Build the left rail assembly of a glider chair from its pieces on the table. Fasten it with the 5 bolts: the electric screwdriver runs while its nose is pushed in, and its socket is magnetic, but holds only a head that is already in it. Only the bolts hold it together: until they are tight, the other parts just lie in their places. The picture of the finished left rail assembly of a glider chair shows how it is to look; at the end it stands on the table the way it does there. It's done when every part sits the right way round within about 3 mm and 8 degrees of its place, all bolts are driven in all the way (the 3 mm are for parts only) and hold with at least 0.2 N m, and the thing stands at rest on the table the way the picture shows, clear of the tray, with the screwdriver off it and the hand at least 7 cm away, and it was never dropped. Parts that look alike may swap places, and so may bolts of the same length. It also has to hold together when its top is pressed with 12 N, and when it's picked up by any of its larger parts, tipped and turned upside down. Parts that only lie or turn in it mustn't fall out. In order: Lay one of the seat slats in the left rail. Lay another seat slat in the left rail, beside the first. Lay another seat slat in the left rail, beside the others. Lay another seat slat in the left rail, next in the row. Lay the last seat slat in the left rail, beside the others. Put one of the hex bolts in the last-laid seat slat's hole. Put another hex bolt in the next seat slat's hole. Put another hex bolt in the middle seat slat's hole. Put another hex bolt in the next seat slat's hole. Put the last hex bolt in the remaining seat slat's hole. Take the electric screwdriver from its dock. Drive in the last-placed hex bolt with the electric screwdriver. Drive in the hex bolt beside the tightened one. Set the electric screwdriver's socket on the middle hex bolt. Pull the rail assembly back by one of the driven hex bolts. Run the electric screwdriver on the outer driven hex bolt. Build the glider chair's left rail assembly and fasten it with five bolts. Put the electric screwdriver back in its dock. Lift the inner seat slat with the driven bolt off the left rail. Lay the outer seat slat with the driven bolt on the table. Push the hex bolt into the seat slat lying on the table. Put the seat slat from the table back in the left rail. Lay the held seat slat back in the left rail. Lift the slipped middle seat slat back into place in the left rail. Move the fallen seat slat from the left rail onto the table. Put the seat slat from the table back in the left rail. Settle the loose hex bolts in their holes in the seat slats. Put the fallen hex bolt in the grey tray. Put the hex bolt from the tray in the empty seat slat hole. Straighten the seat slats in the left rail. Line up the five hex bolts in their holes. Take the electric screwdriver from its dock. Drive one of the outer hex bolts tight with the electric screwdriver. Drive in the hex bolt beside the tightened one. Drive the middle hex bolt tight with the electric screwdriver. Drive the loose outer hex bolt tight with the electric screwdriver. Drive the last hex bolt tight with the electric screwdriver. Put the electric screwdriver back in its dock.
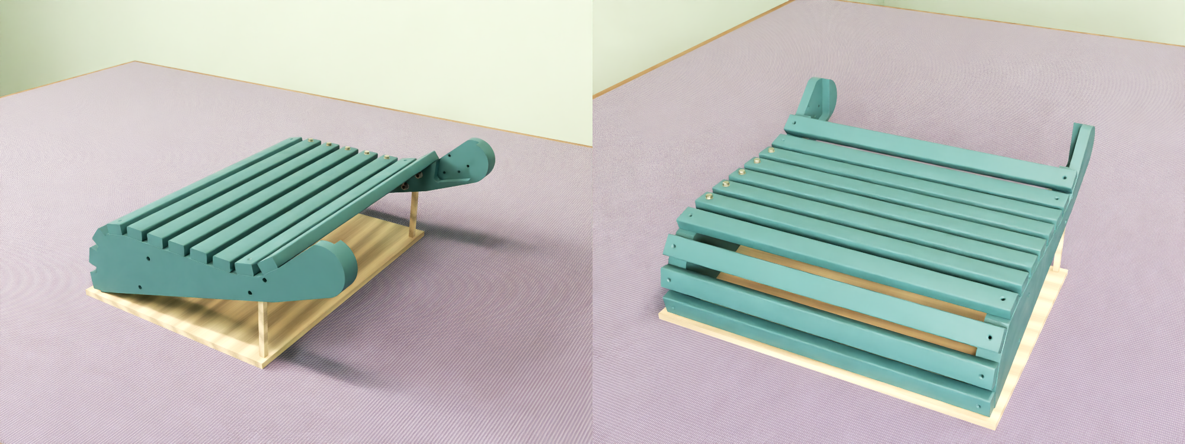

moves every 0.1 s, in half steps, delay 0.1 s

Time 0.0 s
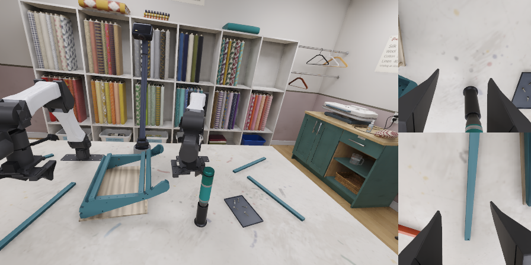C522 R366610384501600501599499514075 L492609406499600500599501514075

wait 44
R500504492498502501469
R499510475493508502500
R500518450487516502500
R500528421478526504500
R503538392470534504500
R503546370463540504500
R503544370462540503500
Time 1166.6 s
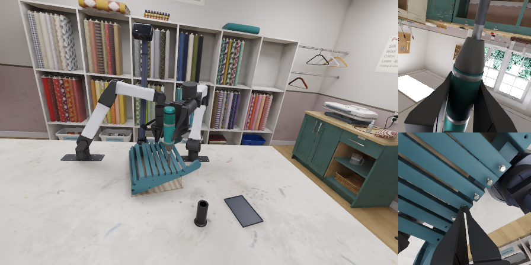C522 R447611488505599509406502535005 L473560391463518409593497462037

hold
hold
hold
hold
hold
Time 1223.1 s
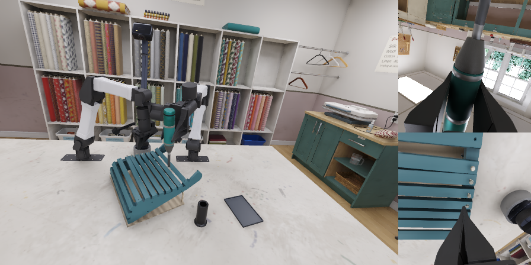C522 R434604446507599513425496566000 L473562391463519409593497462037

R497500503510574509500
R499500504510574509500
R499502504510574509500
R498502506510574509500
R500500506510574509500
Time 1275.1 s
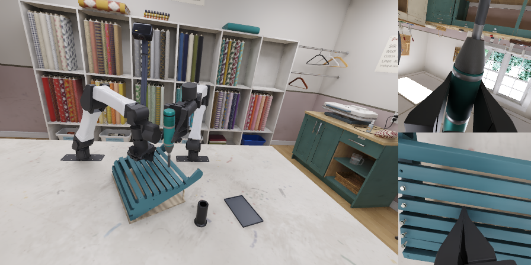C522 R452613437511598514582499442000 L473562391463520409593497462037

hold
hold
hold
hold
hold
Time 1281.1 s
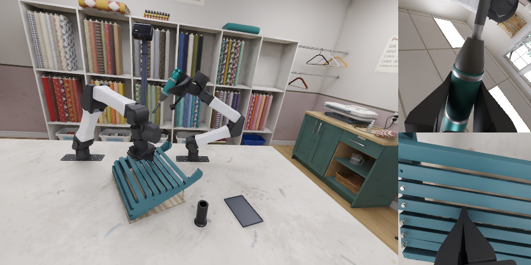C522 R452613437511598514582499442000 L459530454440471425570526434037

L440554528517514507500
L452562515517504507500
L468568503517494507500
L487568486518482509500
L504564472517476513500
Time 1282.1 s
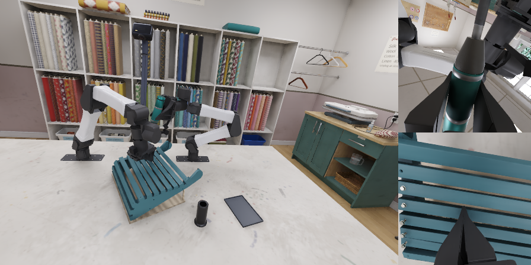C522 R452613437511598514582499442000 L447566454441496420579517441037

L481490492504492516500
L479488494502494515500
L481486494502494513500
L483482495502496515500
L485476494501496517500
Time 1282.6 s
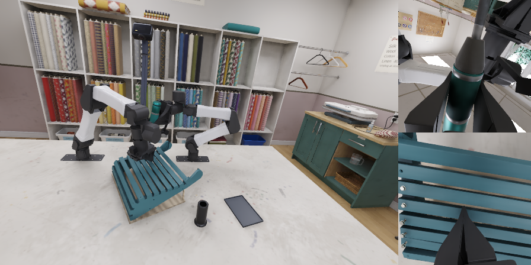C522 R452613437511598514582499442000 L445572453444501417582511444037

L489470495
hold
hold
hold
hold
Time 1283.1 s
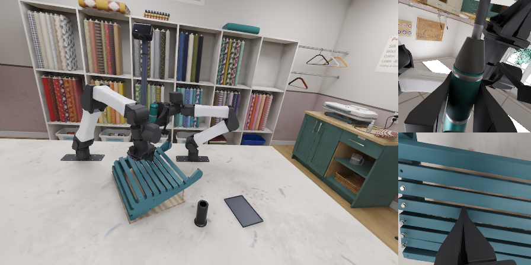C522 R452613437511598514582499442000 L443574453444503417583507445037

hold
hold
hold
hold
hold
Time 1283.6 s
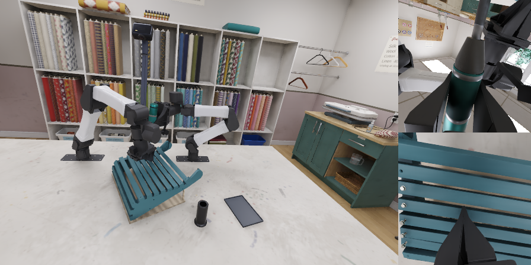C522 R452613437511598514582499442000 L443574453444503417583507445037

hold
hold
hold
hold
hold
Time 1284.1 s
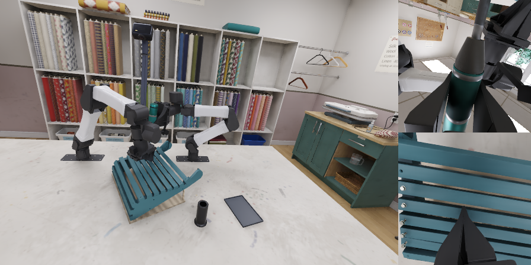C522 R452613437511598514582499442000 L443574453444503417583507445037

hold
hold
hold
hold
hold
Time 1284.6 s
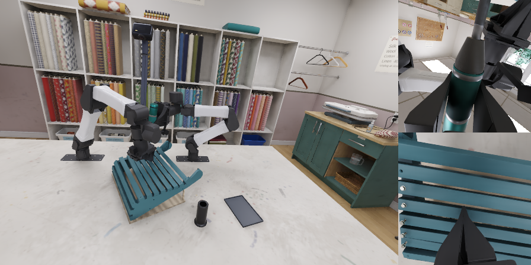C522 R452613437511598514582499442000 L443574453444503417583507445037

hold
hold
hold
hold
hold
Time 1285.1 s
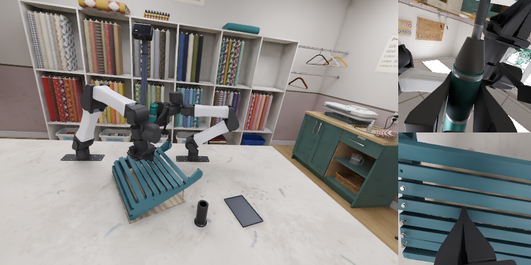C522 R452613437511598514582499442000 L443574453444503417583507445037

hold
hold
hold
hold
hold
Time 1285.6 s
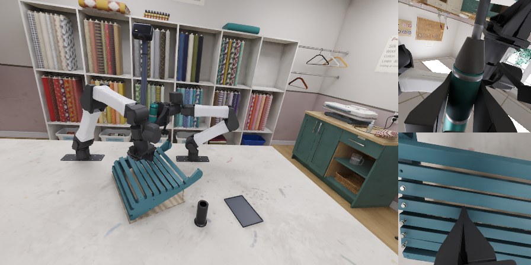C522 R452613437511598514582499442000 L443574453444503417583507445037

hold
hold
hold
hold
hold
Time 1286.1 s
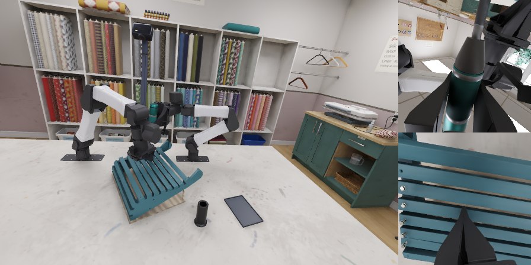C522 R452613437511598514582499442000 L443574453444503417583507445037

hold
hold
hold
hold
hold
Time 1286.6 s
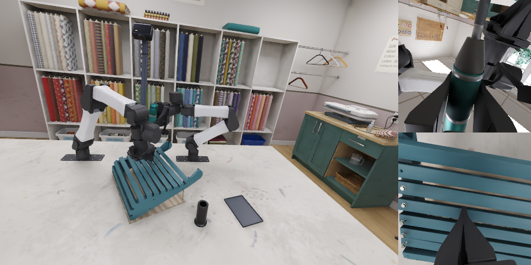C522 R452613437511598514582499442000 L443574453444503417583507445037

hold
hold
hold
hold
hold
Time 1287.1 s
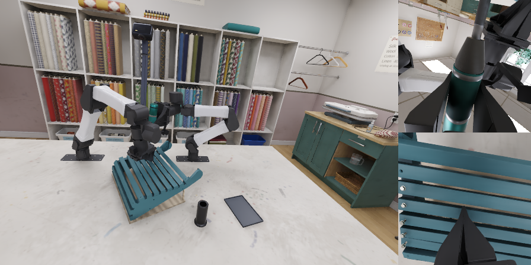C522 R452613437511598514582499442000 L443574453444503417583507445037

hold
hold
hold
hold
hold
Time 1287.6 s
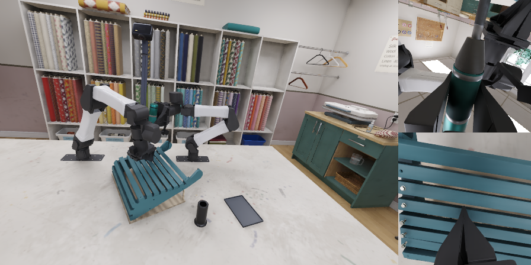C522 R452613437511598514582499442000 L443574453444503417583507445037

hold
hold
hold
hold
hold
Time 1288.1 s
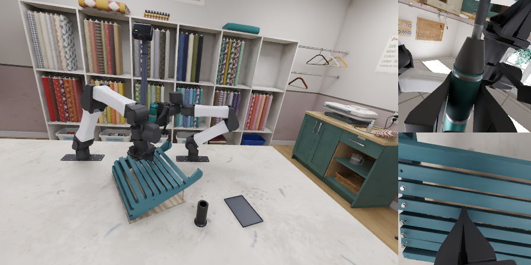C522 R452613437511598514582499442000 L443574453444503417583507445037

hold
hold
hold
hold
hold
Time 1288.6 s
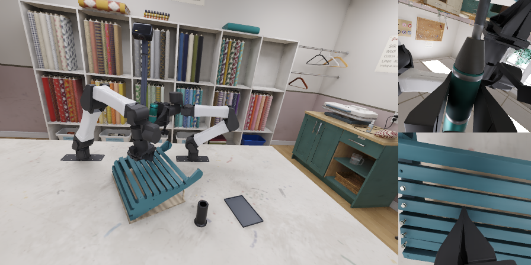C522 R452613437511598514582499442000 L443574453444503417583507445037

hold
hold
hold
hold
hold
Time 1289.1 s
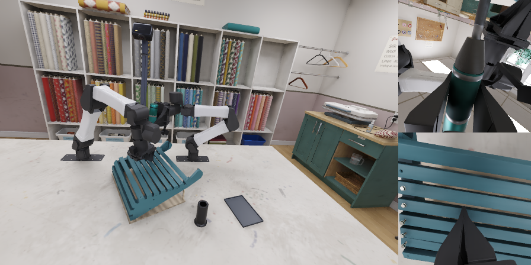C522 R452613437511598514582499442000 L443574453444503417583507445037

hold
hold
hold
hold
hold
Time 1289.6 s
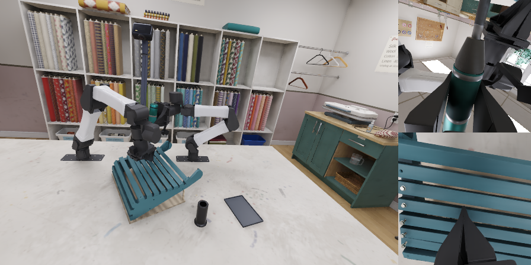C522 R452613437511598514582499442000 L443574453444503417583507445037

hold
hold
hold
hold
hold
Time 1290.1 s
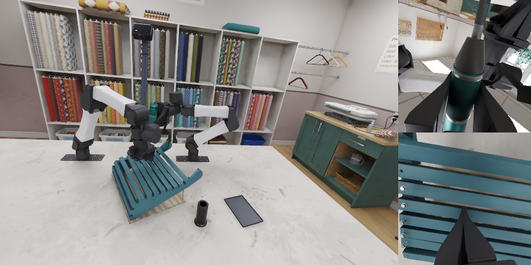C522 R452613437511598514582499442000 L443574453444503417583507445037

hold
hold
hold
hold
hold
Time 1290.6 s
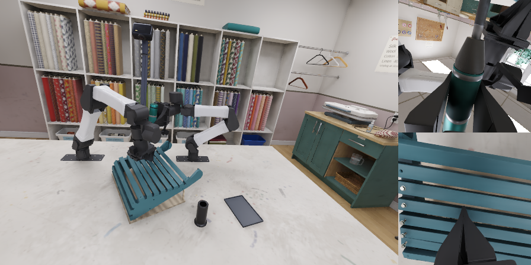C522 R452613437511598514582499442000 L443574453444503417583507445037

hold
hold
hold
hold
hold
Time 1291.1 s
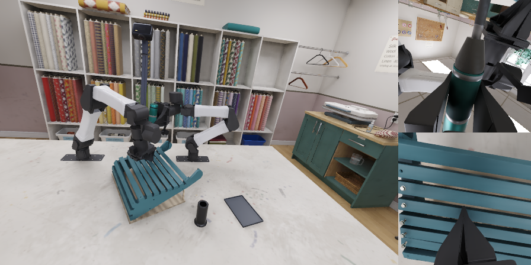C522 R452613437511598514582499442000 L443574453444503417583507445037

hold
hold
hold
hold
hold
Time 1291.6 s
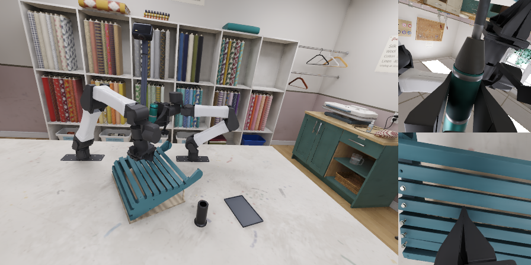C522 R452613437511598514582499442000 L443574453444503417583507445037

hold
hold
hold
hold
hold
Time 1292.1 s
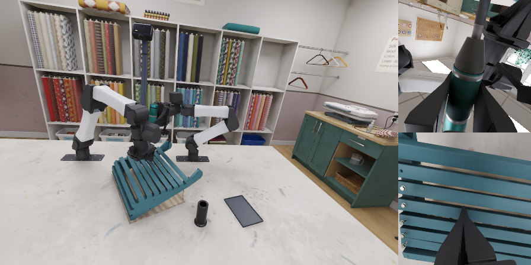C522 R452613437511598514582499442000 L443574453444503417583507445037

hold
hold
hold
hold
hold
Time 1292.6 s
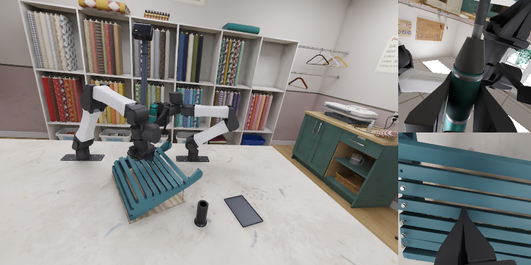C522 R452613437511598514582499442000 L443574453444503417583507445037

hold
hold
L495454503501496523500
L494452507500496521500
L492456506501496519500
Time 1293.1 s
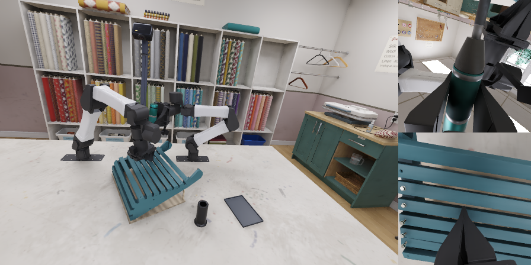C522 R452613437511598514582499442000 L443574453444503417583507445037

L490456505501496519500
L491456502501496519500
L492456500501496519500
L490456499501496519500
L490458499501496517500
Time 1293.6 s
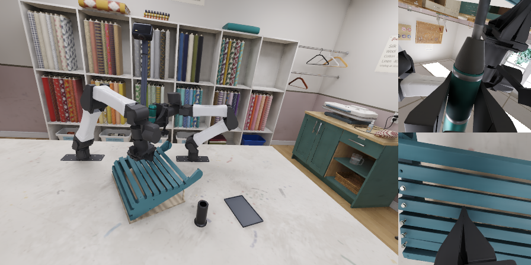C522 R452613437511598514582499442000 L442576454445505417583504445037

L488462499499496516500
L490466499500498515500
L490468499500498515500
L490470497500498513500
hold
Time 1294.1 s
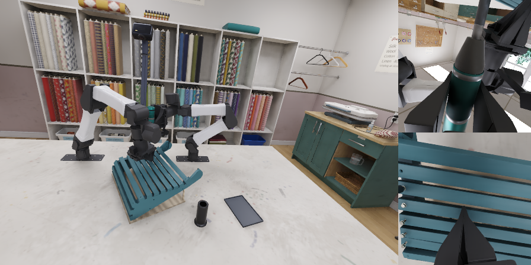C522 R452613437511598514582499442000 L441578454445507417584500445037

hold
hold
hold
hold
hold
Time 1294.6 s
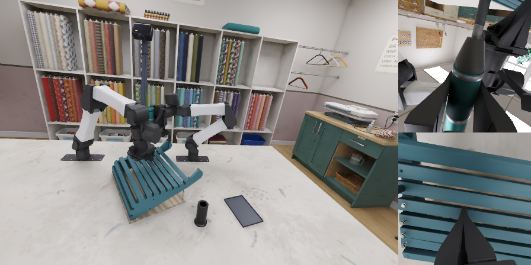C522 R452613437511598514582499442000 L440579454446508416584499446037

hold
hold
hold
hold
hold
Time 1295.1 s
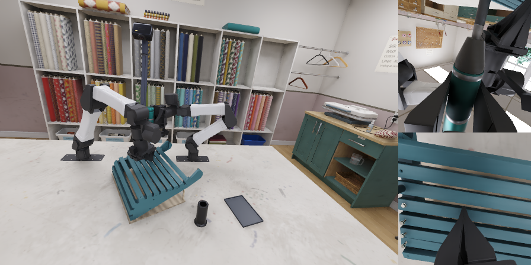C522 R452613437511598514582499442000 L440579454446508416584499446037

hold
hold
hold
hold
hold
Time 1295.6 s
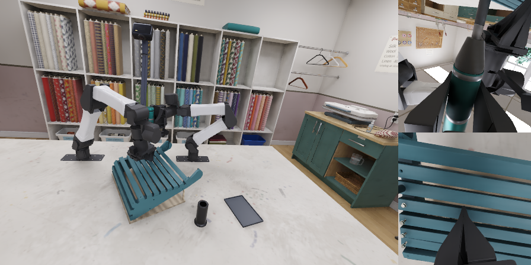C522 R452613437511598514582499442000 L440579454446508416584499446037

hold
hold
hold
hold
hold
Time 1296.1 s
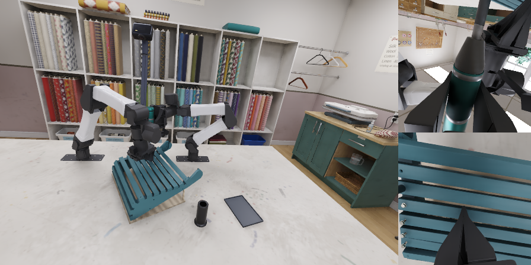C522 R452613437511598514582499442000 L440579454446508416584499446037

hold
hold
hold
hold
hold
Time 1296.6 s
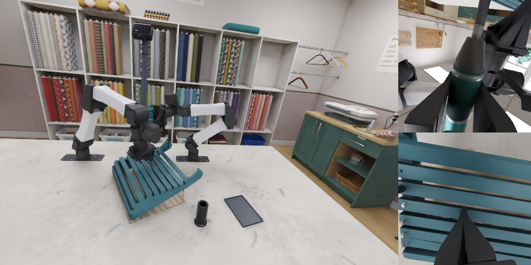C522 R452613437511598514582499442000 L440579454446508416584499446037

hold
hold
hold
hold
hold
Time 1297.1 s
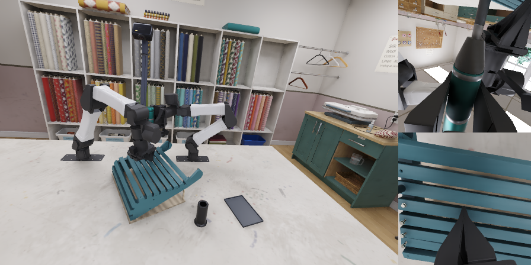C522 R452613437511598514582499442000 L440579454446508416584499446037

hold
hold
hold
hold
hold
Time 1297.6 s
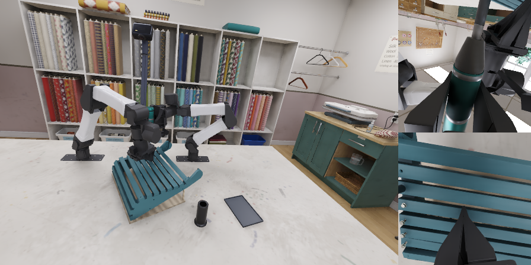C522 R452613437511598514582499442000 L440579454446508416584499446037

hold
hold
hold
hold
hold
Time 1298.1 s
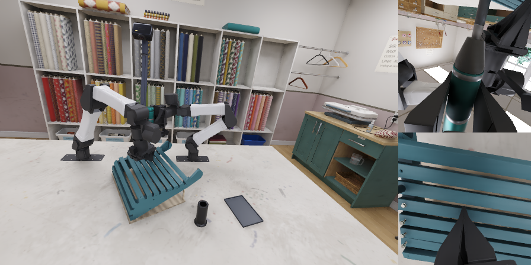C522 R452613437511598514582499442000 L440579454446508416584499446037

hold
hold
hold
hold
hold
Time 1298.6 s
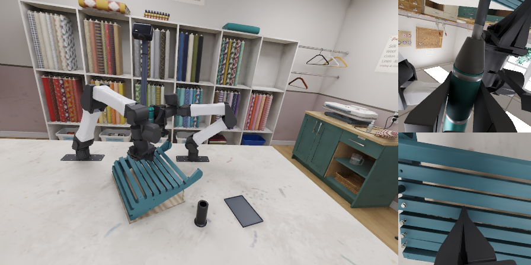C522 R452613437511598514582499442000 L440579454446508416584498446037

hold
hold
hold
hold
hold
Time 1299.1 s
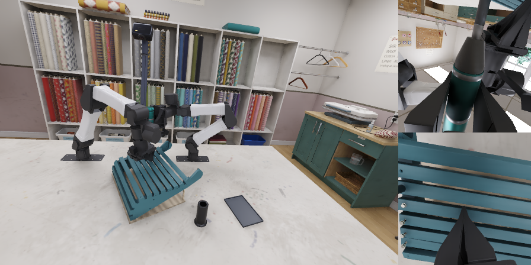C522 R452613437511598514582499442000 L440579454446508416584498446037

hold
hold
hold
hold
hold
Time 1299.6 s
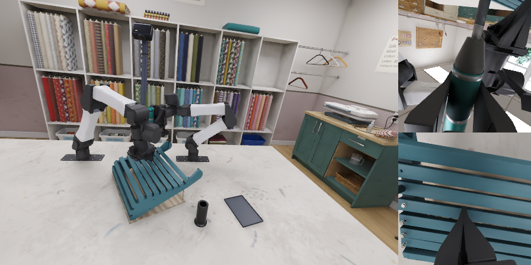C522 R452613437511598514582499442000 L440579454446508416584498446037

hold
L496470499500500515500
L496488499501500504500
L500516500501500490500
L506556502500502471500
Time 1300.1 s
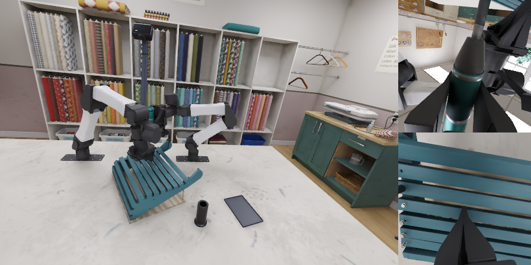C522 R452613437511598514582499442000 L440579454446508416584498445037

L512580503500504458500
L514582502
hold
L516572501499502462500
hold
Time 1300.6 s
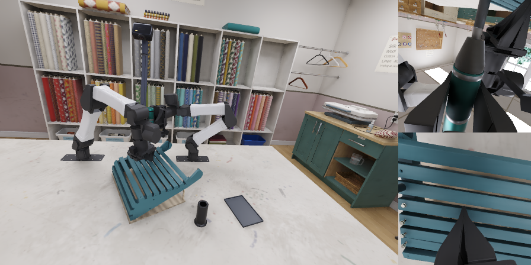C522 R452613437511598514582499442000 L440581454446510417583496445037

hold
hold
hold
L507562506502506471500
hold
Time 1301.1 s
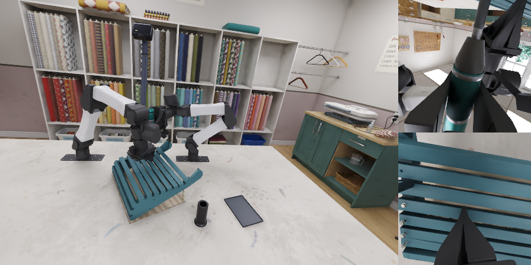C522 R452613437511598514582499442000 L441582453447510416584492446037

L507564506
hold
hold
hold
L508564507501506469490
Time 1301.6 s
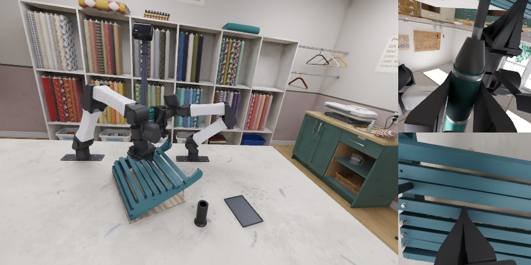C522 R452613437511598514582499442000 L441582453447510416584493446036

L509564505501506469490
L511564505501504469490
L511564505501504469463
L512564503
hold
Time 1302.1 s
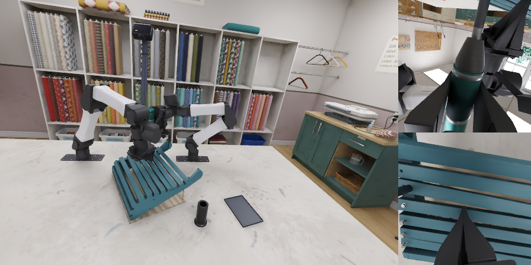C522 R452613437511598514582499442000 L440582454446510416584494446037

hold
hold
hold
hold
hold
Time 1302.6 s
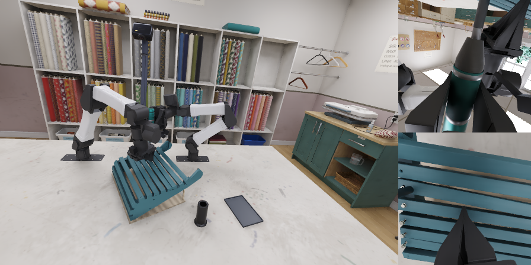C522 R452613437511598514582499442000 L440582454447510416584494446037

hold
hold
hold
hold
hold
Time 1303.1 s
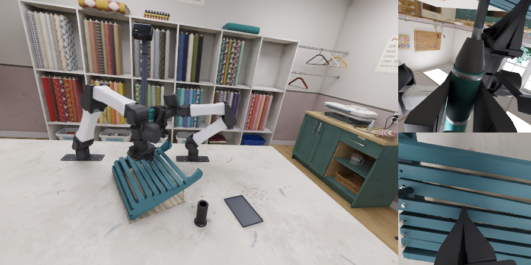C522 R452613437511598514582499442000 L440582454447510416584494446037

hold
hold
hold
hold
hold
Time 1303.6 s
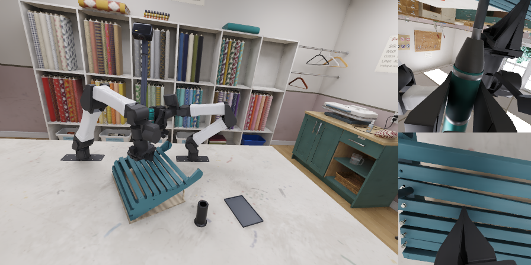C522 R452613437511598514582499442000 L440582454447511416584494446037

hold
hold
hold
hold
hold
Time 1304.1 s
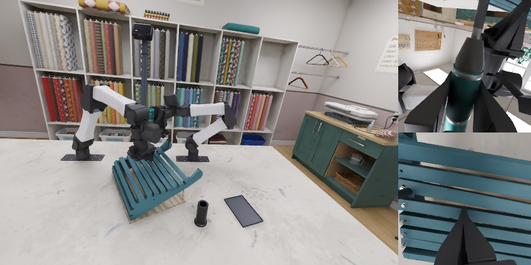C522 R452613437511598514582499442000 L440582454446510416584495446037

hold
hold
hold
hold
hold
